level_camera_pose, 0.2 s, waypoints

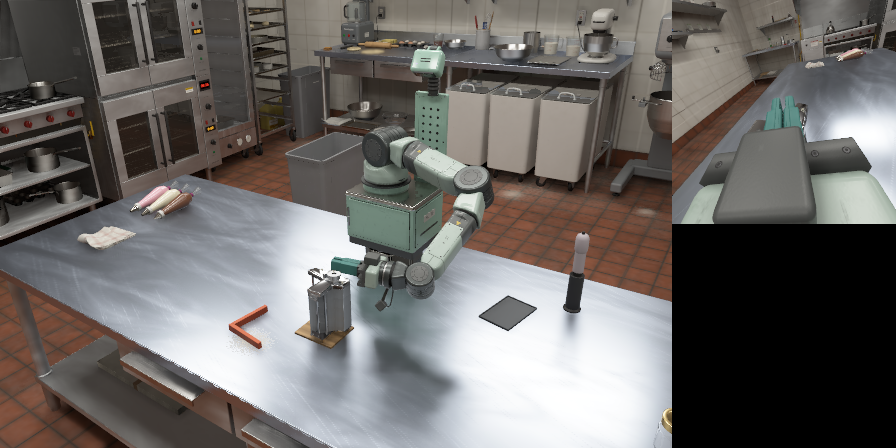R -28 739 1314, -93 -5 36, 36 3 93, 6. Camera 947, -2 43 90, 100 4 0
R493685579407495536536503593006

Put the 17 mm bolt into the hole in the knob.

R493686579407495536536504593000
